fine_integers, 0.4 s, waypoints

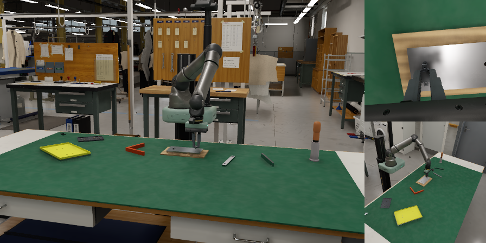R 520 207 48, 0 0 -100, 0 -100 0, 13. Base. Camera 2295 562 532, -95 -23 -20, -24 97 1
52028,20689,4772,-31382,60,6,1345,0,0,0

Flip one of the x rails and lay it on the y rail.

51984,20606,4159,-31363,57,98,873,0,0,0
